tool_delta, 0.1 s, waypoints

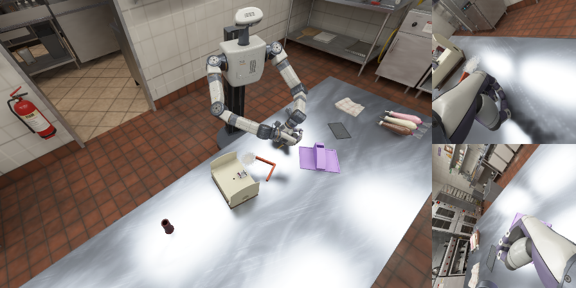R 426 872 822, 85 6 53, 47 37 -80, 0, tips 15 30 122, 20 38 120, 5 36 119, -10 39 73, -22 38 72. L 340 1080 965, 0 100 0, 98 0 21, 0, tips 18 -38 106, 19 -56 107, 7 -43 74, -10 -40 66, -21 -39 60. Base. Camera 1075, -5 75 66, 100 7 0

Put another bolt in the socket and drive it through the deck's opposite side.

R500500500499499500500t503516495i495487491m499497498r500501492l500502487 L500501501500500500500t500498500i500503500m500500500r500500499l500500500 B500500500
